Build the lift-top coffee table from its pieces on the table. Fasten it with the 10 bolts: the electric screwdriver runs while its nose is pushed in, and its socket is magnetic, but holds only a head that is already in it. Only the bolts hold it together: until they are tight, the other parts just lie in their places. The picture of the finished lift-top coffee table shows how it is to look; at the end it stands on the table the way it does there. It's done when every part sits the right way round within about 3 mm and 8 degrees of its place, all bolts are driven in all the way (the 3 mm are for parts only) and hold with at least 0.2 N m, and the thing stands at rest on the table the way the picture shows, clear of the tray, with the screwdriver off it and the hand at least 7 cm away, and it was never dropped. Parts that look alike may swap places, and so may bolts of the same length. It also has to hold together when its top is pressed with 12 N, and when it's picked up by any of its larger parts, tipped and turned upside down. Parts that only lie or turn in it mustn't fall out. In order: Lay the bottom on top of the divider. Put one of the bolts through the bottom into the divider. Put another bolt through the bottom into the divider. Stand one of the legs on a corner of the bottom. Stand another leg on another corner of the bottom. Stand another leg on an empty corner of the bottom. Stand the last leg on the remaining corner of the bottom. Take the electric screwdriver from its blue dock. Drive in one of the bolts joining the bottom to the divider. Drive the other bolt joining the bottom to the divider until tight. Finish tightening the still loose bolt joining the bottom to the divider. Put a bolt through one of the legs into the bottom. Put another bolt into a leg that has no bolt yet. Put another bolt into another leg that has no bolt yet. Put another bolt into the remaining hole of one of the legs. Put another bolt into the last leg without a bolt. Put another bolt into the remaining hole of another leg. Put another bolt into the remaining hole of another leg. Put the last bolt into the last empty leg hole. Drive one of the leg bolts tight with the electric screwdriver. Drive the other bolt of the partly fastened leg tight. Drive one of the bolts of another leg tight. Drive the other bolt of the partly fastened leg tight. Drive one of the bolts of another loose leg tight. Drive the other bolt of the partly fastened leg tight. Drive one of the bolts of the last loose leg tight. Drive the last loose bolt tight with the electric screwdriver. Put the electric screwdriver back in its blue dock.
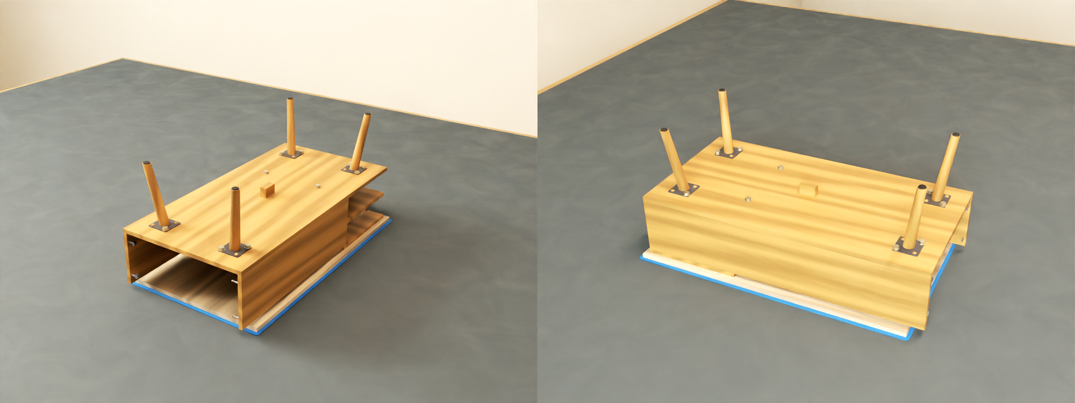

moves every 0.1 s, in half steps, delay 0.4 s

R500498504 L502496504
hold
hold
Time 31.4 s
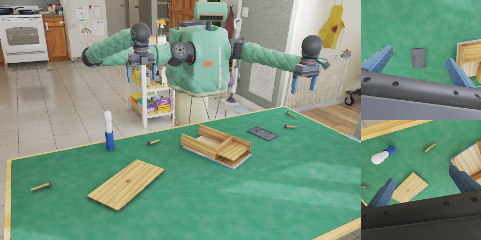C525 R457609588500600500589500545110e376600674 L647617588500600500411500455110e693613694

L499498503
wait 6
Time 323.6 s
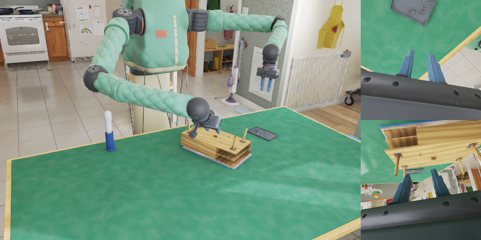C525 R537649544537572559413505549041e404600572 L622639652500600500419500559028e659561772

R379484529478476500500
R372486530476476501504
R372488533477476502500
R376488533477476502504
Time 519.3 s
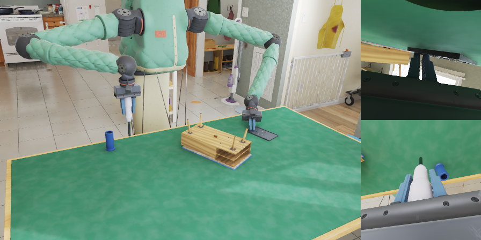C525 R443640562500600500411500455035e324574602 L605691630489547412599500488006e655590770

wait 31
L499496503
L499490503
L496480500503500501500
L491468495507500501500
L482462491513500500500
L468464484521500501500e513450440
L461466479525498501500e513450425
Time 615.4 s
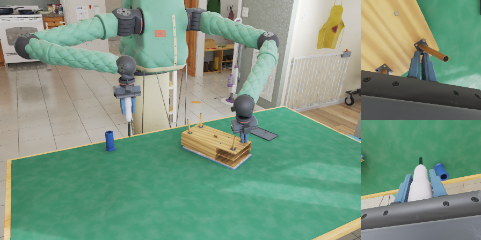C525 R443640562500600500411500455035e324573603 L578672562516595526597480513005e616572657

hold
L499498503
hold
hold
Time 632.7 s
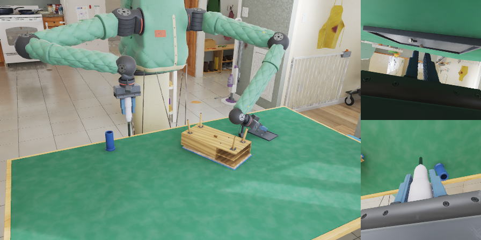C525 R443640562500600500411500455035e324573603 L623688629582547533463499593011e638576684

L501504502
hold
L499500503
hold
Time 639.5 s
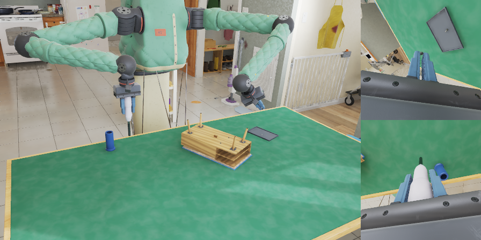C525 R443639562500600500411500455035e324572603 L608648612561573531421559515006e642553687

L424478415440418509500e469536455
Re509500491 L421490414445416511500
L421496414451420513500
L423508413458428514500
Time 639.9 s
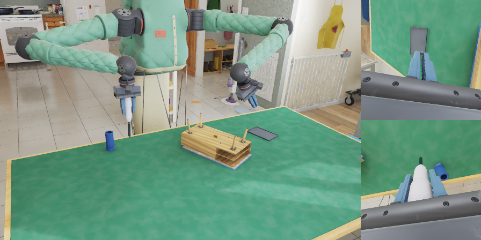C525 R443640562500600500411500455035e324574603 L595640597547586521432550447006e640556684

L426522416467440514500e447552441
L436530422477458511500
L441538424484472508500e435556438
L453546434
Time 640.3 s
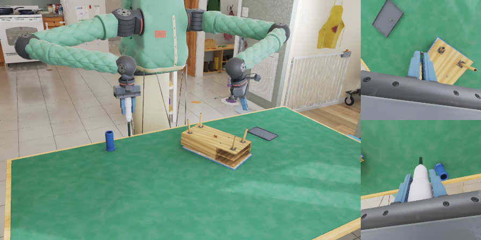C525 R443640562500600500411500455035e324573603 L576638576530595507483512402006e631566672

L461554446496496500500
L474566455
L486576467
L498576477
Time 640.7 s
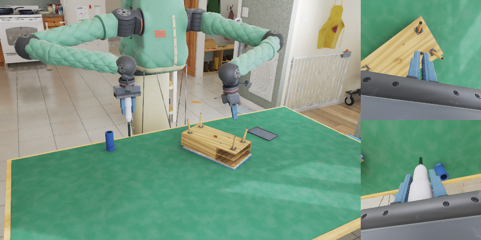C525 R443640562500600500411500455035e324573603 L564644560522598501510498400006e623573664

L505572487
L509552496
L507534501e479518488
L503516501
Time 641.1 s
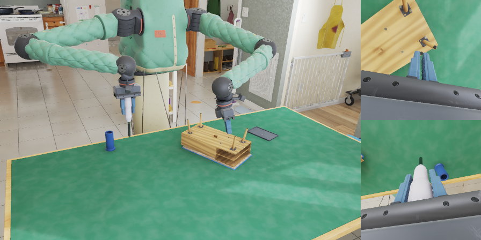C525 R443640562500600500411500455035e324573602 L558657550522598500512497401006e613582656

hold
hold
hold
hold
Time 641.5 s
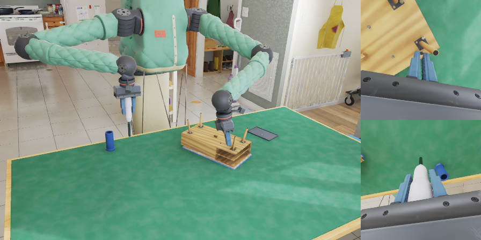C525 R443640562500600500411500455035e324573602 L559669547522598499512497401006e610588655

hold
hold
hold
hold
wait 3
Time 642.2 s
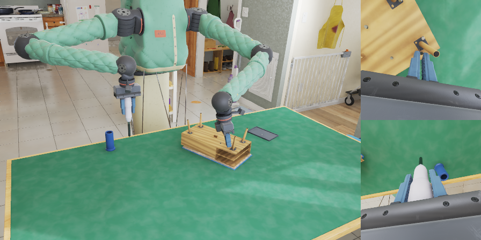C525 R443640562500600500411500455035e324573602 L559670547522598499511497401006e609588654

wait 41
L502498504
L504500503
L504504503
L504506505
L504506505
L504502505
L501500506
hold
L498498505
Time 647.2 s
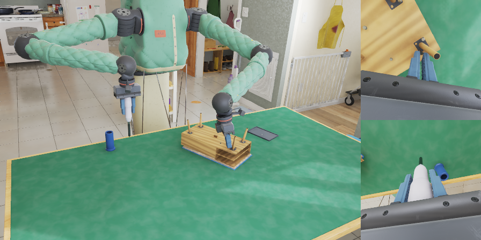C525 R443640562500600500411500455035e324573602 L559671547522598499511497401006e609588655

L499498503
L498498501
L500496500
L503496501
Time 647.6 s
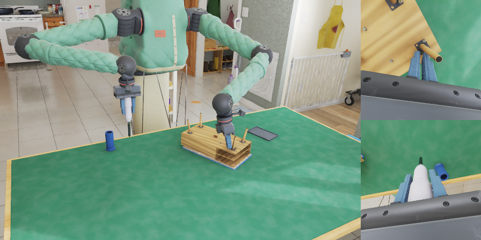C525 R443640562500600500411500455035e324573603 L559672548522597499511497401006e610589655

hold
L503498505
hold
L500498504
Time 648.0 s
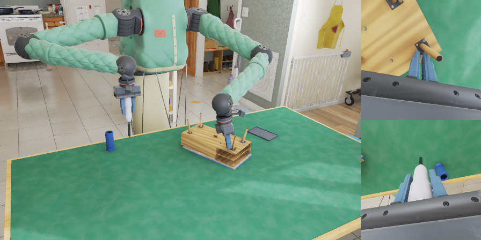C525 R443640562500600500411500455035e324573603 L559672548522597499511497401006e609589655

L499498503
hold
L501498502
hold
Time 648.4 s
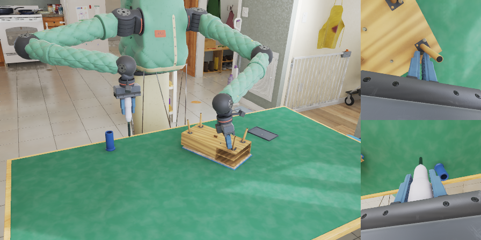C525 R443640562500600500411500455035e324573603 L559672548522598499511497401006e610589655

hold
hold
hold
hold
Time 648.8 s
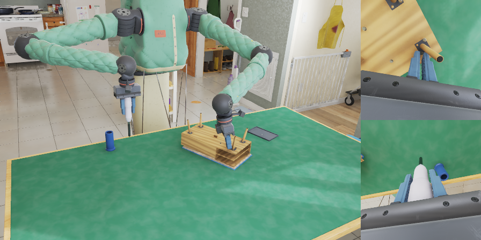C525 R443640562500600500411500455035e324573602 L559673548522598499511497401006e610589655

hold
hold
hold
hold
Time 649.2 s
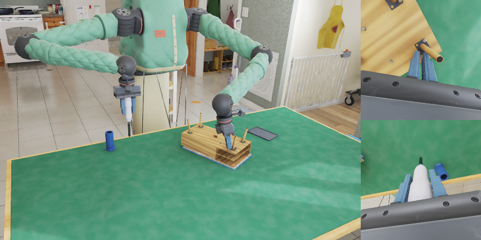C525 R443640562500600500411500455035e324573602 L559673548522598499511497401006e610589655

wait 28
L502500504
L502502504
L502504504
L502504504
hold
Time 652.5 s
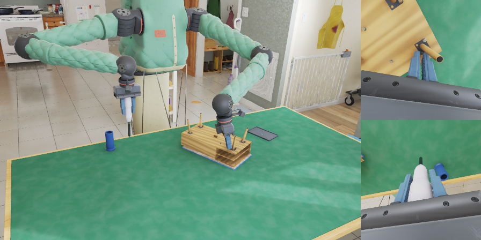C525 R443640562500600500411500455035e324573602 L559673548522598499511497401006e610589655

L502498504500500500515
L502498504500500500511
hold
hold
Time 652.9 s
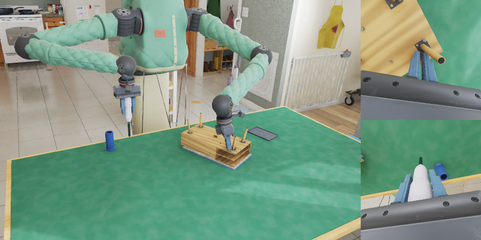C525 R443640562500600500411500455035e324573603 L559674548522598499511496401006e609590655

hold
L499494503
L496486502
L492472502
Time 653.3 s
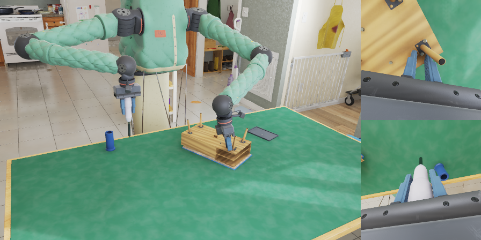C525 R443640562500600500411500455035e324573602 L560674548522598499511497401017e609590655

L491454504502502499500
L494436510506508499500e495470485
L500422518511516499500
L509414529517526498500
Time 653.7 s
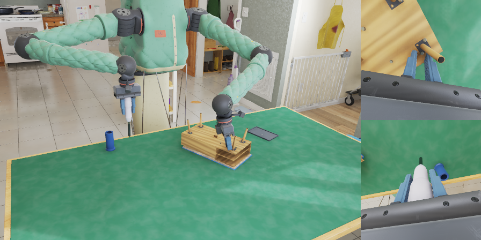C525 R443640562500600500411500455035e324573603 L559672548522598499511496401017e610589655

L516416539523534498503
L529426546530542499500e507452497
L538436555536548501500
L548450563538552502500
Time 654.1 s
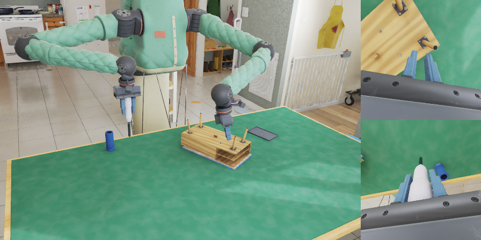C525 R443640562500600500411500455035e324574603 L558659550523597503503502400017e611583655

L557460572542554504495
L561472577544556508500e520454515
L566482582545556511500e517430512
Re508502494 L569492584548556512500e513424509
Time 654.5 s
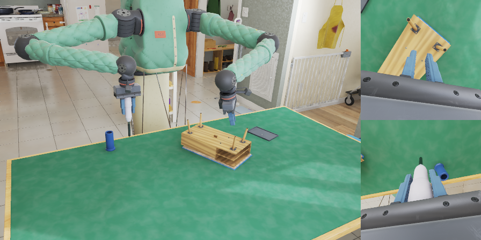C525 R443640562500600500411500455035e324574603 L566644562527595518467527409020e618571658

L570504586550554516500e508434507
Re507516492 L573520587552554520500e509462509
L573522583551552522503e506468508
R502498504500500500500 L572540585550548525500e507498510
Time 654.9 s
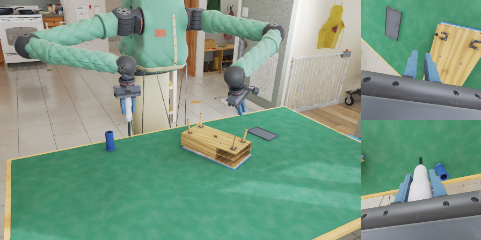C525 R443639562500600500411500455035e324572603 L577640576531589533437545437015e623561662

L570538582548546526495
L568556582549544528500
L563558576547540528494e507544505
L554570567544536528504
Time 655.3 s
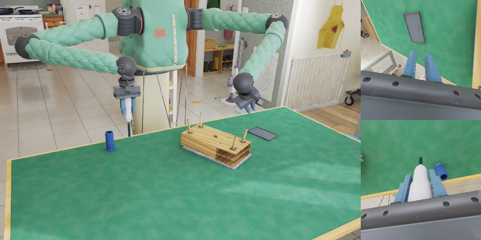C525 R443639562500600500411500455035e324573603 L593645595536577553412547491018e628548668

L549580561541532525500
L541590549535526523500
L537592535527520520500e480570481
L528590526518514514500
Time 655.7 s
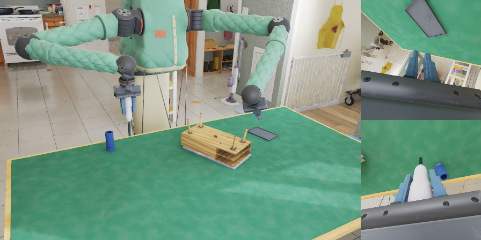C525 R444639562500600500411500455035e324573603 L607659611539564566408524531012e632556673

L520578519511508508500
L511558513
L503534507e481530483
L502512504
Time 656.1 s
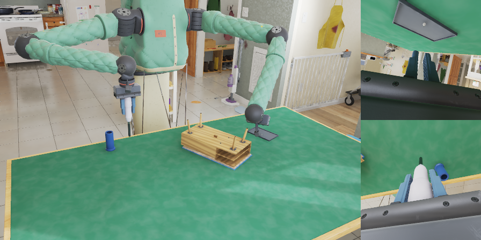C525 R443640562500600500411500455035e324573603 L614676618540556573412503547012e631566672

L501502502
hold
hold
hold
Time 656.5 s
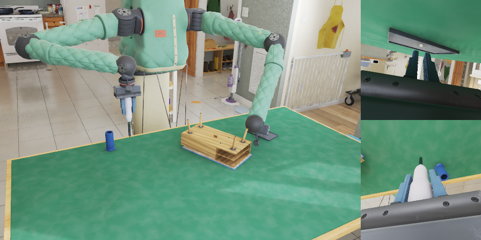C525 R443640562500600500411500455035e324573603 L616688620541554574413500549012e629574671

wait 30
L502500504
L503502507500498500500
L504504509500494500500
L505506511500494500500
L505510511500494500500
L504510509
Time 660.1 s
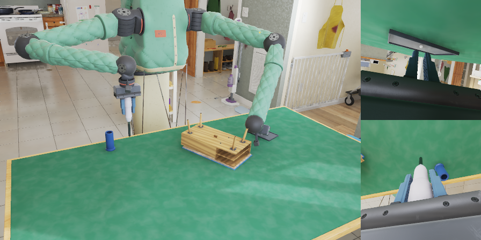C525 R443640562500600500411500455035e324573603 L616688620541554573413500549012e629575670

L503508505500498500500
L501504502
L501502502
L503500501
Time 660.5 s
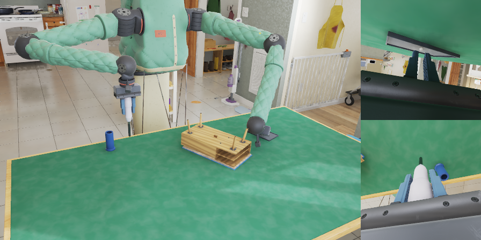C525 R443640562500600500411500455035e324573603 L617690622538554575411500545012e629576672

hold
hold
L499500503498500501488
hold
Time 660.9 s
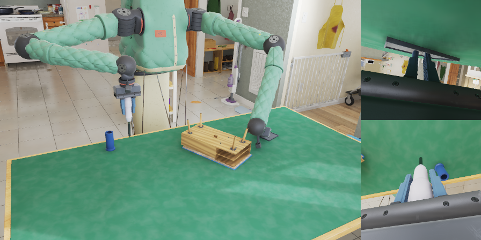C525 R443640562500600500411500455035e324573603 L617691622537554575410500544012e629578672

hold
hold
hold
hold
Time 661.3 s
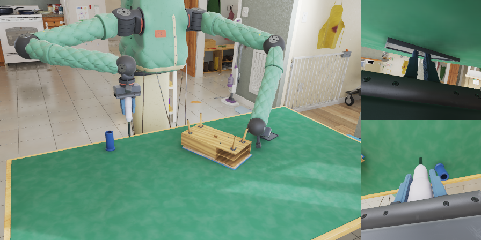C525 R443640562500600500411500455035e324573603 L617691622537555575410500544006e629578672

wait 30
L502498504
L501492502
L499480503499498498500
L496454502496496497500
L494432501491494495500e510462502
L487414500483490488500
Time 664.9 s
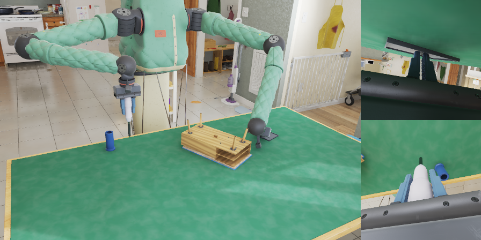C525 R443640562500600500411500455035e324573603 L617691622537555575410500544006e629578672

L479402497476486483500
L466400494467478478500e518438520
L454404496458472473500
L437406495450464471500
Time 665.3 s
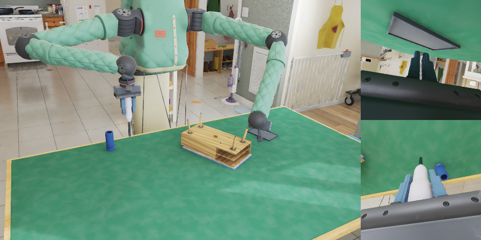C525 R443640562500600500411500455035e324574603 L615679621537558573409507540006e633568675

L424414494445458469500e511452519
Re509508491 L411424490443452470500
L400432486440448471500
L395444484438446477500
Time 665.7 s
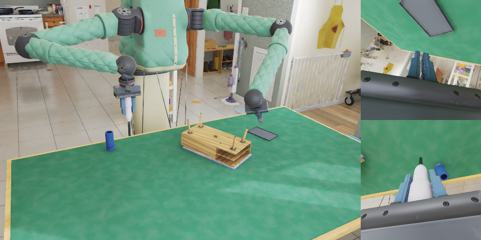C525 R443640562500600500411500455035e324573603 L608661620536569563407530521006e637557680

L391458486437442479500
L389466487438440486500e485492478
L386474484439442489500
L385482482444444494500
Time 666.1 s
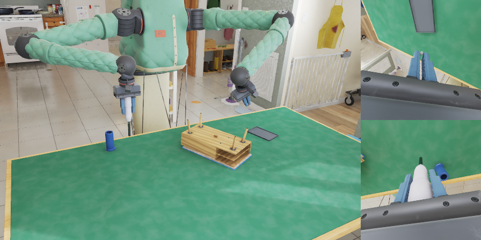C525 R443639562500600500411500455035e324573603 L588645617535584542418549471006e640546684

L385492482448446498500e464516448
L393504485456454501500
L398516487463462502500
L408526489472472502500
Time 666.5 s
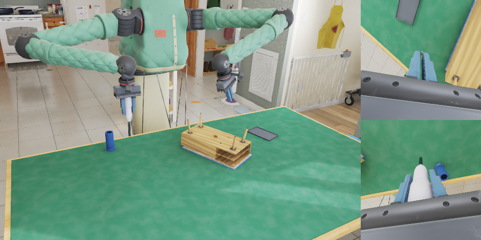C525 R443639562500600500411500455035e324573603 L564638613533593516446532422006e638543682

L415536490483482502500e446540435
L429548492492492502500
L438560492
L453570494e454556455
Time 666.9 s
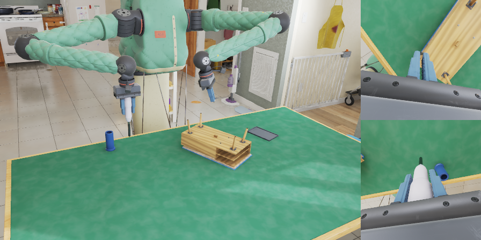C525 R443640562500600500411500455035e324574602 L539641609530595496476504403006e628549668

L469574495
L485574496
L497568499e481546487
L503548501
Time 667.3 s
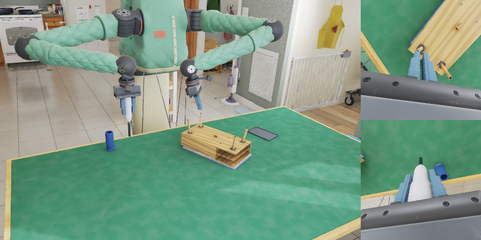C525 R443640562500600500411500455035e324574602 L527652607530595494480501402006e620556659

L504530500
L502516504
hold
L501496502
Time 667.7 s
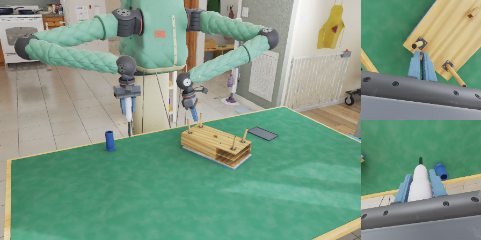C525 R443639562500600500411500455035e324574602 L524667606530595494479501402006e615566655

hold
hold
hold
hold
